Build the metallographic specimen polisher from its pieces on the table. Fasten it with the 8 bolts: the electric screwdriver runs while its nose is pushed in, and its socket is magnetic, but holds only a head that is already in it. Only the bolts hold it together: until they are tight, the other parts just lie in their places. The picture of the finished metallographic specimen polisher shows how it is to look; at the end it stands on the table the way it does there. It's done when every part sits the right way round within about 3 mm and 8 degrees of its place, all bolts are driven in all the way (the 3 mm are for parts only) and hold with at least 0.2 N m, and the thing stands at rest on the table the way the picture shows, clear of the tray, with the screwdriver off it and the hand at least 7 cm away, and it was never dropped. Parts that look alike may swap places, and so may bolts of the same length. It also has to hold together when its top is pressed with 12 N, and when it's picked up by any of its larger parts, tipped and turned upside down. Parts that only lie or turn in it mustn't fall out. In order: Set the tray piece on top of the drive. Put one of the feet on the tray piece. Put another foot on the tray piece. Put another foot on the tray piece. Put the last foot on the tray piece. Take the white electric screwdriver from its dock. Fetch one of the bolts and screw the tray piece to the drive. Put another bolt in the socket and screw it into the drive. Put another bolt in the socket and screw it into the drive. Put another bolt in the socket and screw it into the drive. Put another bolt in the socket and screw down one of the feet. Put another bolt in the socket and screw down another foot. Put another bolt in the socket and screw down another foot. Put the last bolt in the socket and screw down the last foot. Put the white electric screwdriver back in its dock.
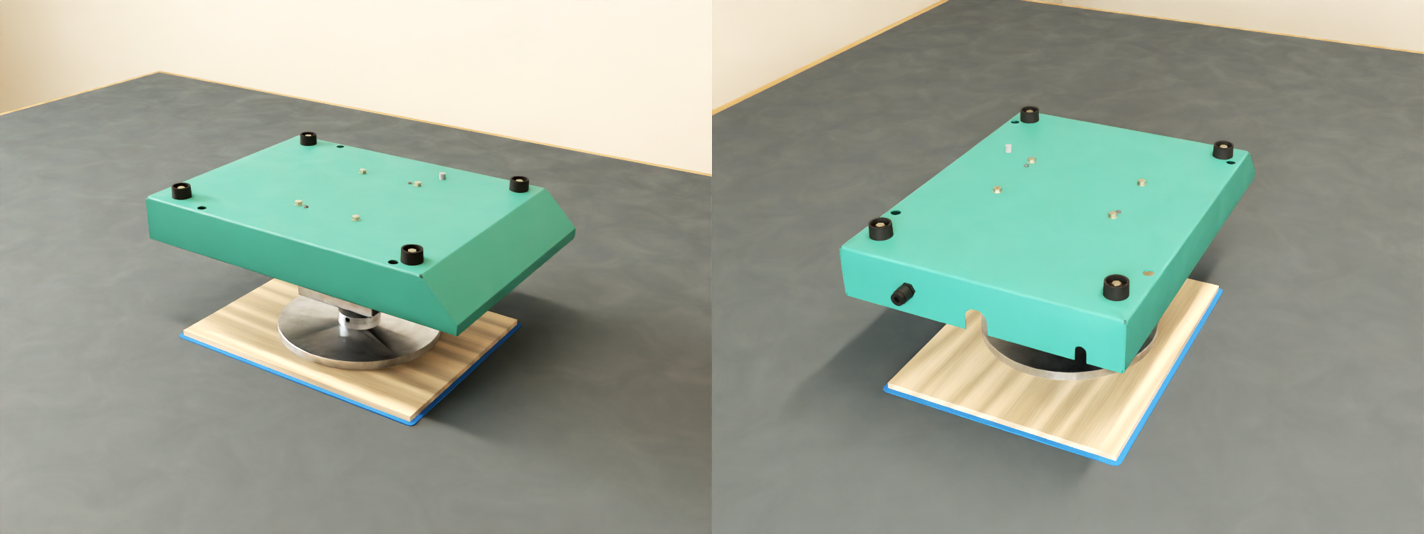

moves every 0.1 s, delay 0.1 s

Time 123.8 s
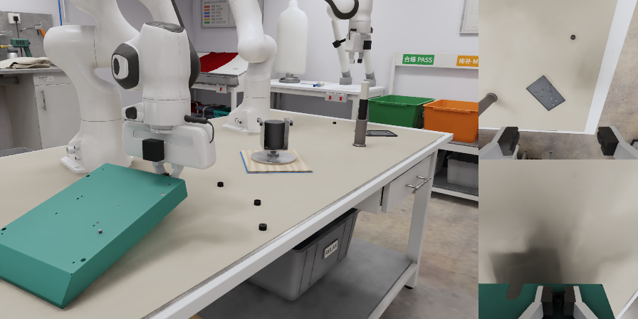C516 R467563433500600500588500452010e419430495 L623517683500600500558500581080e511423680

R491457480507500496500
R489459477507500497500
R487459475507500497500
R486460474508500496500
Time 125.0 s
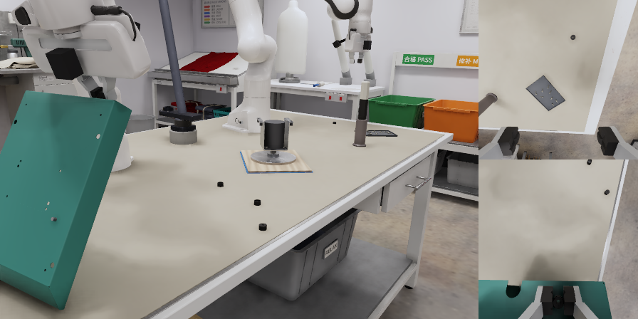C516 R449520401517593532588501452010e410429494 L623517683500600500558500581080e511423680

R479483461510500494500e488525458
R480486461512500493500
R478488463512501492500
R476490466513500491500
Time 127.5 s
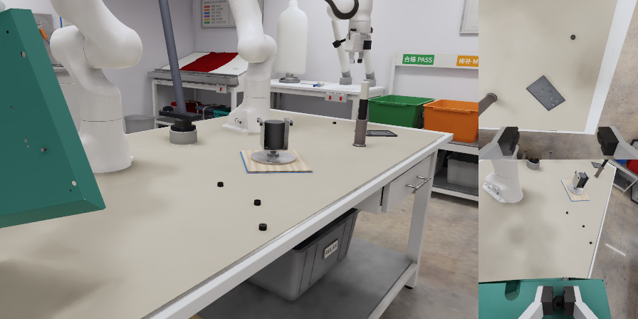C516 R419491391537564567593472475010e395445470 L623517683500600500558500581080e511423680

R519486531500483500500
R519487531500483500500
R519487531500483500500
R518488532500484501500
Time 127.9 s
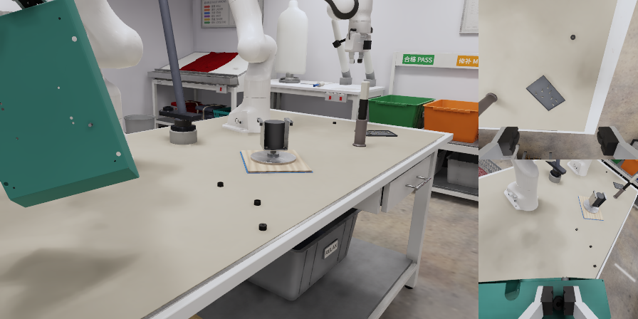C516 R428486406517565574596472502010e401438478 L623517683500600500558500581080e511423680

R519488531500484501500
R520488531500483500500
R522488529500483500500
R523489527500483500500
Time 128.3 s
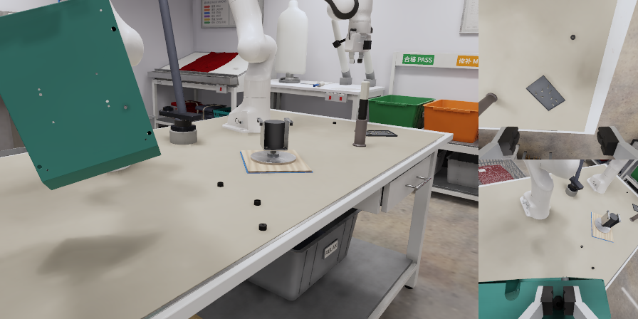C516 R436482420498565576593472525010e406432487 L623517683500600500558500581080e511423680

R524490526500483500500
R524491525500484500500
R525491523500484500500
R526491521500483500500
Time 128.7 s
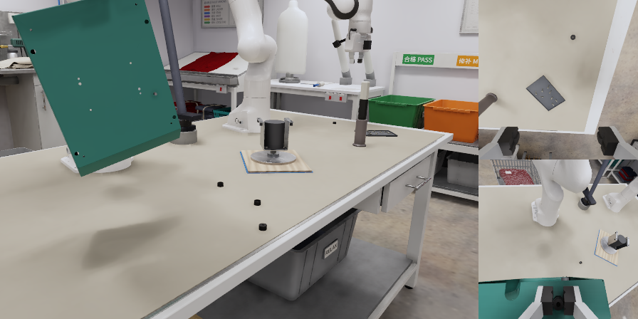C516 R445478432480565574584472547010e411429494 L623517683500600500558500581080e511423680

R526491521500483500500
R526491522500484500500
R527491523500484500500
R528491524500484500500
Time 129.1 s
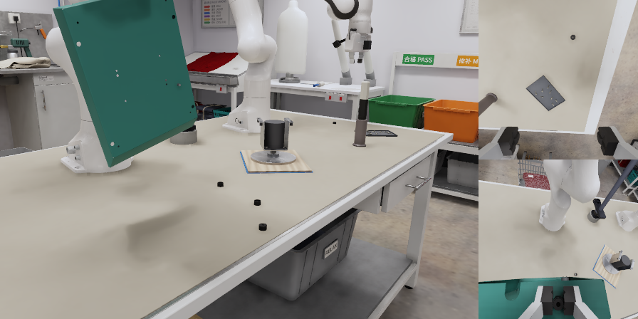C516 R456475441462564566570473566010e415427499 L623517683500600500558500581080e511423680

R528491525500484500500
R529491526500484500500
R530491527500483500500
R530491528500483499500e507500505
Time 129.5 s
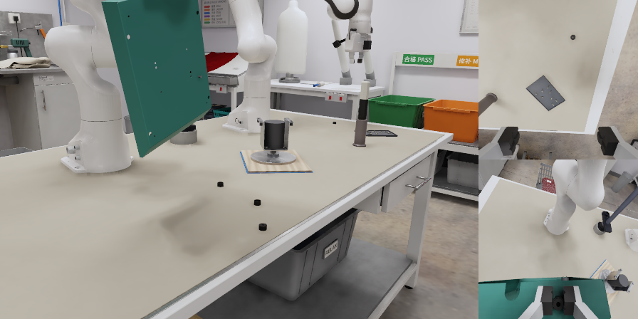C516 R466472450449564557554473579010e419427503 L623517683500600500558500581080e511423680

R529493528500483499500
R528494528500484500500
R527495530501484500500
R525495532501484500500
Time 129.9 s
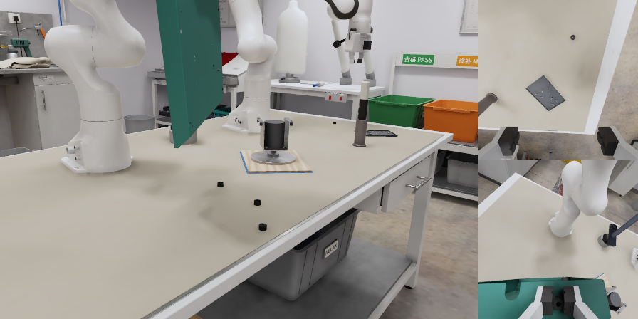C516 R480469463435565540530473592010e423427505 L623517683500600500558500581080e511423680

R524494534500484500500
R523494536500484500500
R521494538500483499500
R520495538501483500500
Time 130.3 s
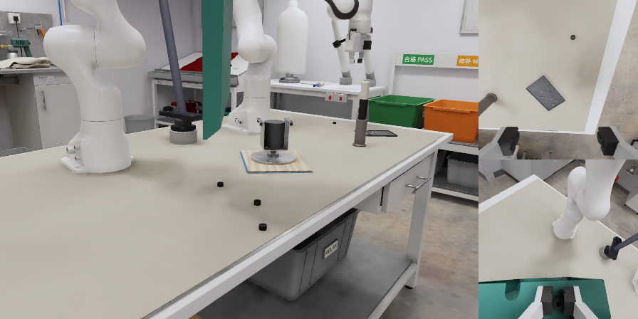C516 R490467478427565524507473596010e426427509 L623517683500600500558500581080e511423680

R519494537500484500500
R517494536500484500500
R515493537500483500500
R513494536500483500500
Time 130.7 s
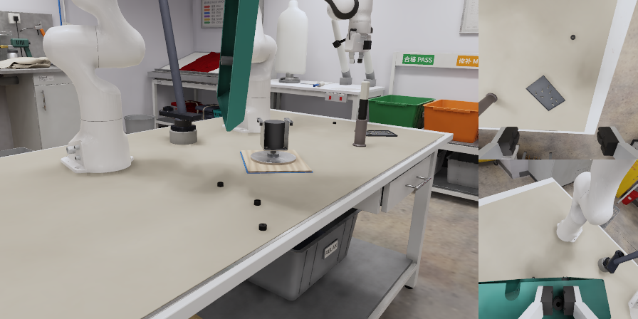C516 R497466493424565505484473595010e429427512 L623517683500600500558500581080e511423680

R511495535500484500500e504501506
R509495535500484500500
R508494536501483500500
R507494536501483500500
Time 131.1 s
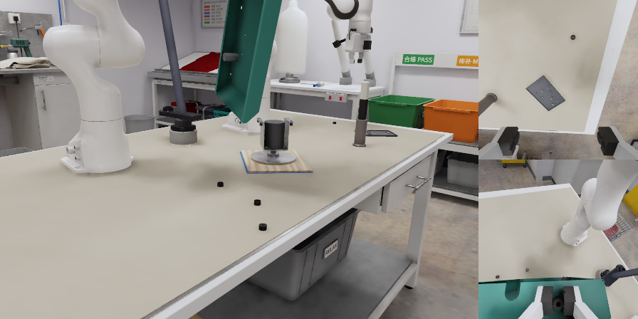C516 R502464508425565486461473588010e431427516 L623517683500600500558500581080e511423680

R508495536500484500500
R509497535500484500500
R511498535500484500500
R513499534501483500500
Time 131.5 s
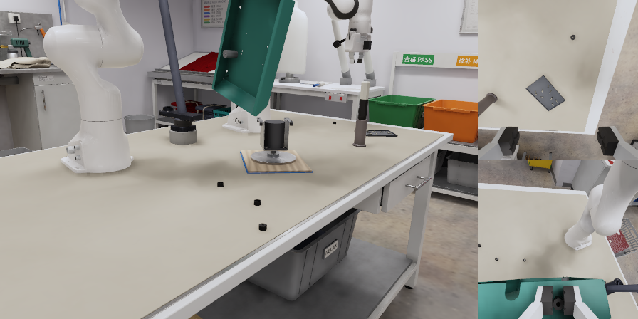C516 R505462523431565468440473576010e434427519 L623517683500600500558500581080e511423680

R516499532500483500500
R518499531500484500500
R518499531500484500500e525513503
R517499531500483501500
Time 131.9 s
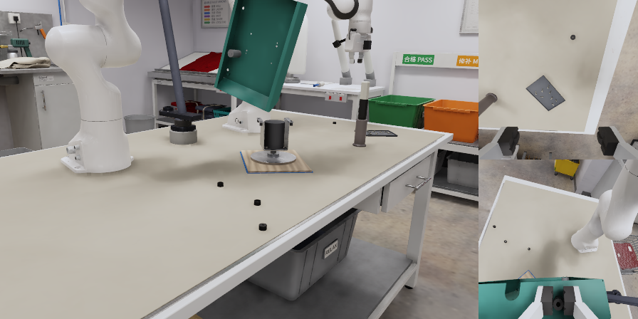C516 R511462535439565454425473561010e442431520 L623517683500600500558500581080e511423680

R518498532500483500500
R519498533500483500500
R520499532500483500500
R519500532500483500500
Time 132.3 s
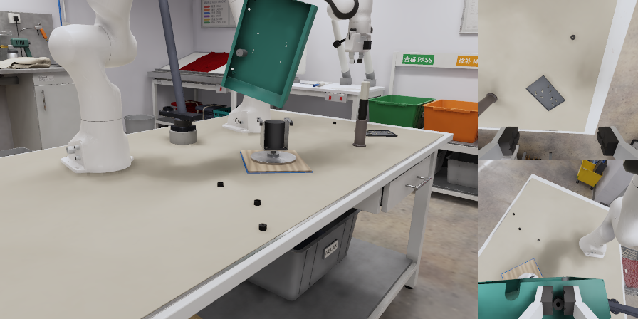C516 R519462550454565440412473538010e451436525 L623517683500600500558500581080e511423680

R519500531500483500500
R520501531499483500500
R521504531499483500500
R520509530500484499500
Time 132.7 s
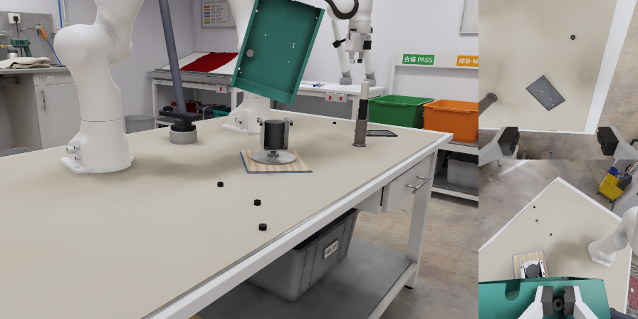C516 R528462564470565430405472515010e457441534 L623517683500600500558500581080e511423680

R516515525500487499500e508509509
R512521519500490499500
R509525512500493500500
R506525506500496500500
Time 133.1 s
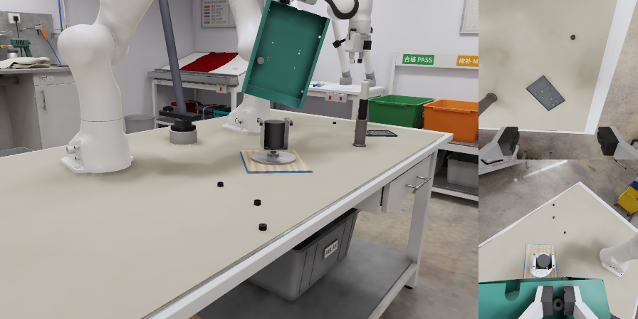C516 R534469574484565426404473497010e461446539 L623517683500600500558500581080e511423680

R503526502
R501526500
R500526500
R500525499
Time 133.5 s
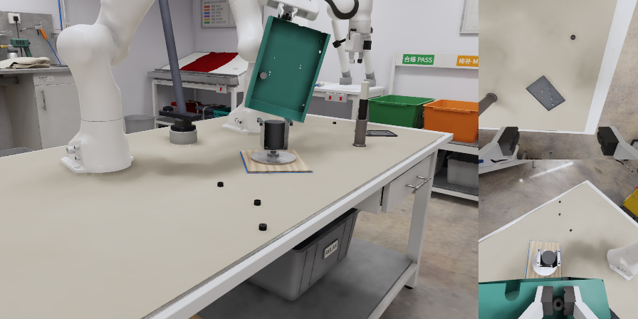C516 R536479576487565425404473493010e462447537 L623517683500600500558500581080e511423680

R500526501e507506492
R501525501
R501520501500499501500
R501513501
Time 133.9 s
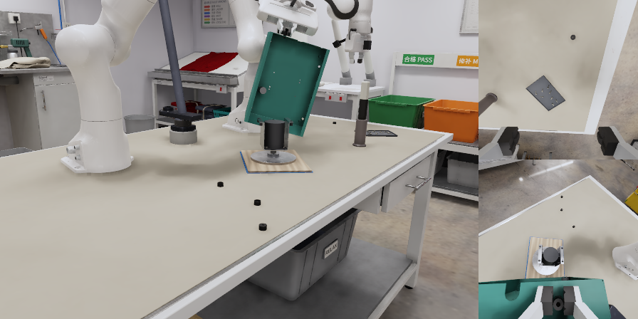C516 R536492576487565425404473493010e465449534 L623517683500600500558500581080e511423680

R501508501
R500505500
R500502501
hold
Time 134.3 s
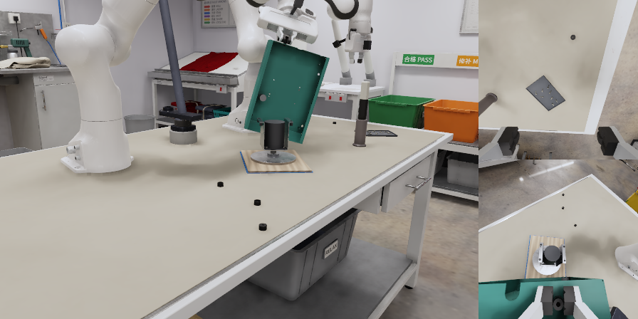C516 R537497576488565425404473493010e465450533 L623517683500600500558500581080e511423680

hold
hold
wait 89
R500499500
R499505499500502500500
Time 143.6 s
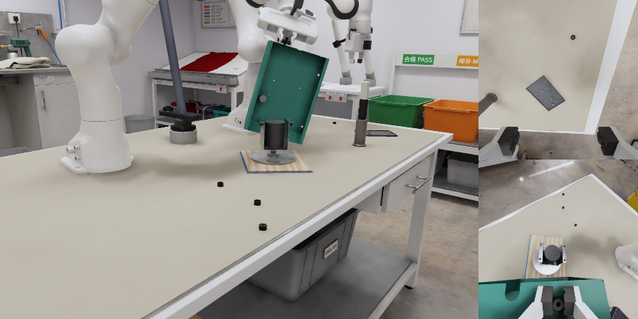C516 R537497576488565425404473492010e466450534 L623517683500600500558500581080e511423680

R498512499500503500500
R497514499500503500500
R494512499
R487508499500501497500
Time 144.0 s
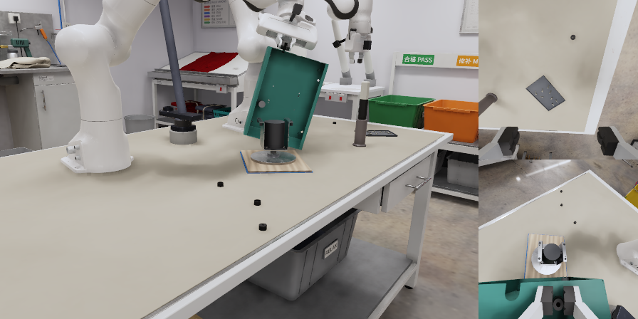C516 R536503576485565425404474496010e466451533 L623517683500600500558500581080e511423680

R479506498501500493500e487485481
R472505495502500490500
R470507491504500490500
R471508486506500491500
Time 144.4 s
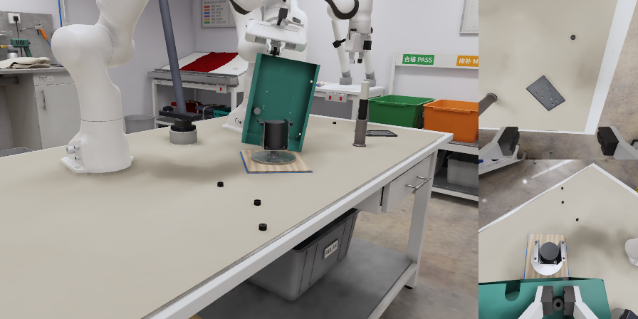C516 R526506574493567426401485495010e461445526 L623517683500600500558500581080e511423680

R474508479508501492500e467479465
R481508472511501494500
R489507467513501497500
R495507462514501500500
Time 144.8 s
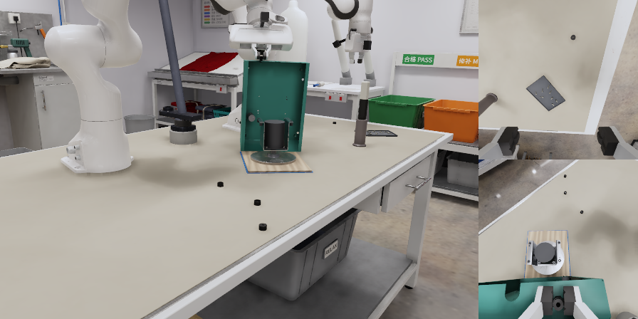C516 R517510564503576435400498493010e448436512 L623517683500600500558500581080e511423680

R500508457514502501500e482514442
R502511454514501502500
R503513454513500502500
R502515459511500502500
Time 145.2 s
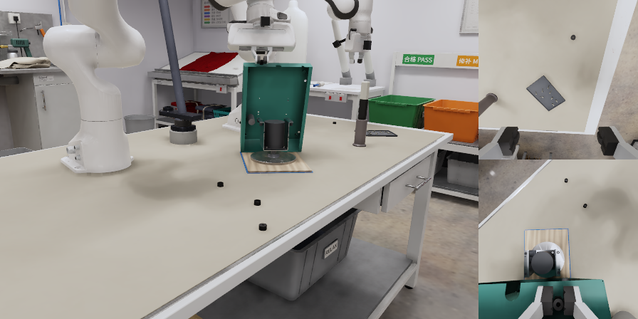C516 R517513547502588452400499494010e439440489 L623517683500600500558500581080e511423680

R502515464509500501500
R502515470508499501500
R502516473508499501500
R502518475509500501500
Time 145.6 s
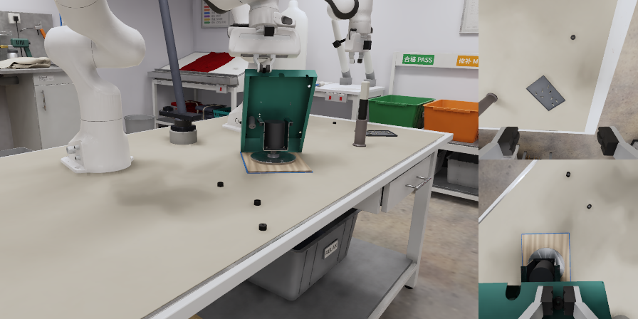C516 R518518532501593464400499493010e431447474 L623517683500600500558500581080e511423680

R502520476509500501500
R503524478510499501500
R502527480512499501500
R502526481513500501500e488530476
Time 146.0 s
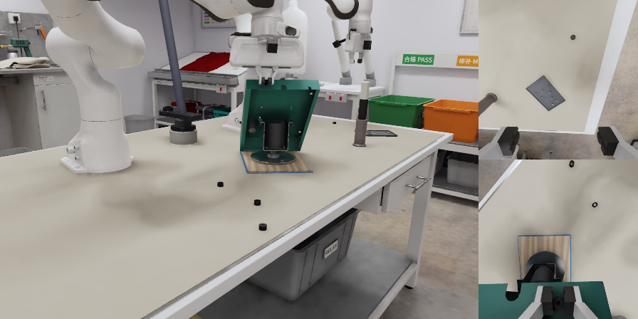C516 R519527523500597476400498492010e425455465 L623517683500600500558500581080e511423680

R502525483513500501500
R502526486513500501500
R502528487513500500500
R501528489513500500500
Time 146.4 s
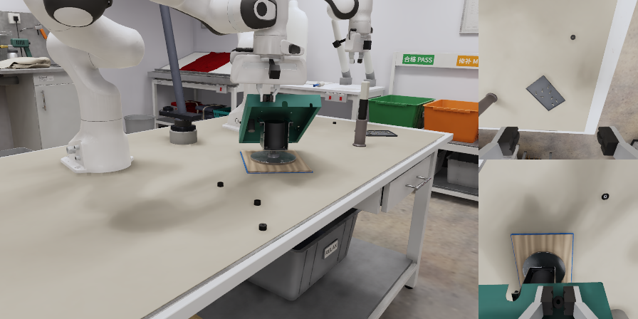C516 R520536517499600493400498492010e421466456 L623517683500600500558500581080e511423680

R500527491512500500500
R500524491510500500500
R499521490509500500500e490525490
R499517489508500500500
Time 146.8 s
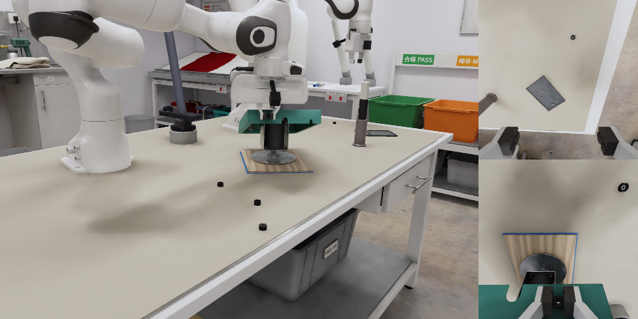C516 R520549513498599512400499491010e417477451 L623517683500600500558500581080e511423680

R499513489507500500500
R499510491505500500500
R499509493505500500500
R500508496505500500500
